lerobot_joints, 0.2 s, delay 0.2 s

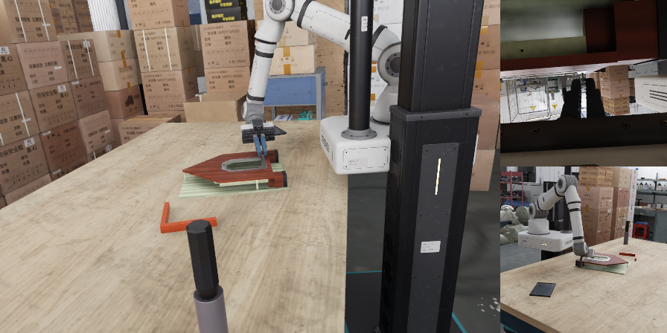R joints -60 57 105 48 77 14, 112 407 65, -91 -12 -41, 13 -99 0, 6. Torso joints 503. Base. Camera -1004 390 427, 94 5 -34, 2 -100 -8
{"j1.pos": -59.7, "j2.pos": 57.1, "j3.pos": 105.5, "j4.pos": 47.5, "j5.pos": 77.0, "j6.pos": 13.9, "grip.pos": 6, "t1.pos": 502.6, "forward.pos": 0.0, "left.pos": 0.0, "turn_left.pos": 0.0}

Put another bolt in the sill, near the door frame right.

{"j1.pos": -59.8, "j2.pos": 57.5, "j3.pos": 105.6, "j4.pos": 47.7, "j5.pos": 76.7, "j6.pos": 13.5, "grip.pos": 3, "t1.pos": 502.6, "forward.pos": -0.1, "left.pos": 0.0, "turn_left.pos": 0.0}
